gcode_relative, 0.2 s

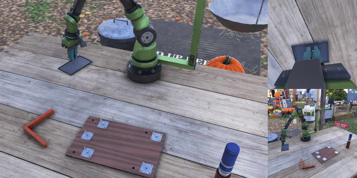R 39 -371 800, -5 -20 -98, -97 24 0, 13. Camera 966 331 1502, -72 -29 -64, -36 93 -1

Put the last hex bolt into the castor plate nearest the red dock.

G91 G1 X-0.4 Y0.2 Z-6.3 A0.0 B0.0 C-0.2 S12.9
